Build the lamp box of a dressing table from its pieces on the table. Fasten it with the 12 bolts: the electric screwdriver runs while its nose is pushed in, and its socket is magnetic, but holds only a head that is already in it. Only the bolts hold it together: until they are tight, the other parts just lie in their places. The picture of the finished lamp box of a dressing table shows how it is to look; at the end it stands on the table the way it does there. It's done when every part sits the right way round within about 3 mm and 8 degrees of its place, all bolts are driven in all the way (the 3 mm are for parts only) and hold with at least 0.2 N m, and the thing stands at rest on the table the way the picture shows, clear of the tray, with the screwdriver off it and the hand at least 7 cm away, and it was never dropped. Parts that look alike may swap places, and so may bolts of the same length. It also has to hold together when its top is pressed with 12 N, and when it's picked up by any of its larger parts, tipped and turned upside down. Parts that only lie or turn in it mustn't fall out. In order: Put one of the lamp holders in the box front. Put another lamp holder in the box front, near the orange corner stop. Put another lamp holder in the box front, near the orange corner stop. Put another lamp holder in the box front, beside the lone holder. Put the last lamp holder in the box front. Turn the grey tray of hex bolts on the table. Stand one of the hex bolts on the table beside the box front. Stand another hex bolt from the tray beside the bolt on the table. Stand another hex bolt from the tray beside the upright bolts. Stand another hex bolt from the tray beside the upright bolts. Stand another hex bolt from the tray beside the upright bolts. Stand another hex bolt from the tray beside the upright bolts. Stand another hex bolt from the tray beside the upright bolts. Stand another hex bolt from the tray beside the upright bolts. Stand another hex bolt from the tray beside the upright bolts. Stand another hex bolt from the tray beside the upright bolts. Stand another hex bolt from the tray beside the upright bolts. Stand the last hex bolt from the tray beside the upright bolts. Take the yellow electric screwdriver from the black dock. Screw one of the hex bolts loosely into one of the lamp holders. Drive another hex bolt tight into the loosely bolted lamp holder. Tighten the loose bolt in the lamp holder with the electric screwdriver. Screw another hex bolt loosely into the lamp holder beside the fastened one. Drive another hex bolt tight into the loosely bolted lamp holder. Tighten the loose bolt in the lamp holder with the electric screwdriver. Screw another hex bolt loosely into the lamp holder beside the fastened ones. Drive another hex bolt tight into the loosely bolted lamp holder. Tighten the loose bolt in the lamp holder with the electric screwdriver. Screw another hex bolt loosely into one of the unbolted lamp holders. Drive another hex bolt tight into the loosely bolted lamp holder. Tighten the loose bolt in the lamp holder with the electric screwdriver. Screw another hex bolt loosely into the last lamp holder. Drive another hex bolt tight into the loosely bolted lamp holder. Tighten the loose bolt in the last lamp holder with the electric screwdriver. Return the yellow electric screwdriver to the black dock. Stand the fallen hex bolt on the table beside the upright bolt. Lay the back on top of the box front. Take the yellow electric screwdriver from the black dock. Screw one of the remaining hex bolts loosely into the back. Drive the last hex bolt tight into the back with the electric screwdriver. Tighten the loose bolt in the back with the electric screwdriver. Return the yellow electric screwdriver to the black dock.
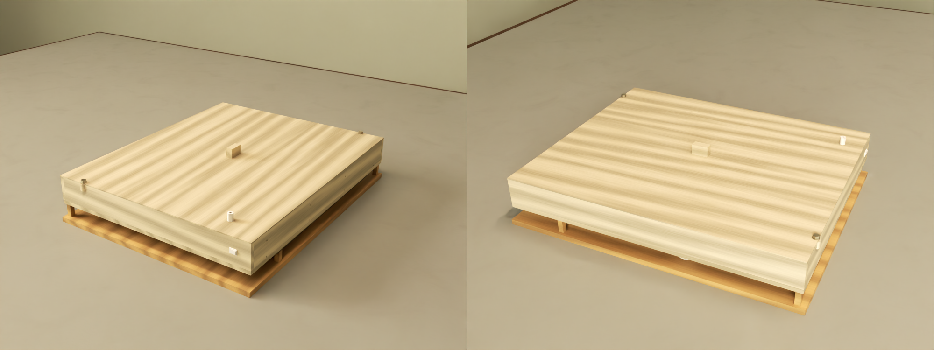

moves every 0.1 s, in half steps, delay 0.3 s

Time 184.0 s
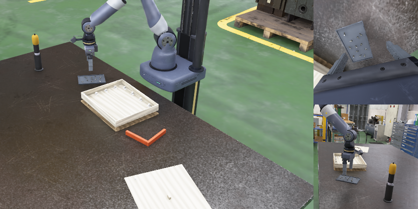C533 R422749729500600500477500597110e481631742

hold
hold
hold
hold
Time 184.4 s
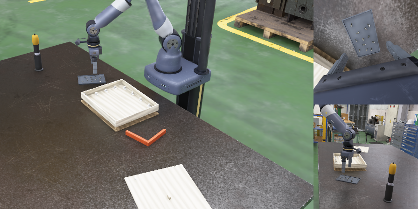C533 R427749724500600500477500597110e486631736

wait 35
R500500500
R500504500
R498510500
R496518499
R493532496
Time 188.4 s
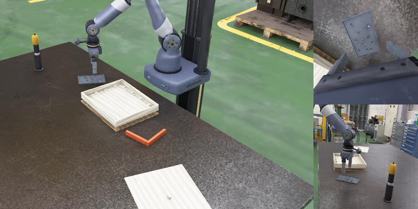C533 R427749724500600500477500597110e486631736

R487548493
R487552493
R489550493
R495538497
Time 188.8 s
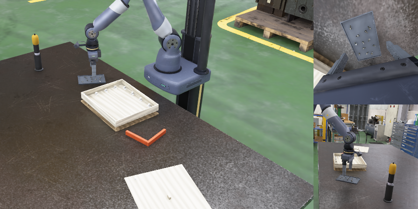C533 R425755723500600500477500597110e482633735

R499526498
R500516500
R502508500
R502504500
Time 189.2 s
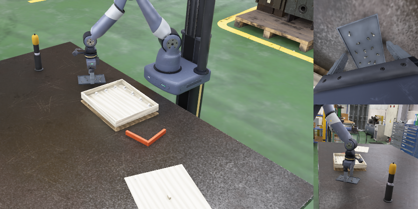C533 R423765722500600500477500597110e475639733

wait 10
R502500500500500500460
R502500500500500500460
R502500500500500500460
R500500500500500500460
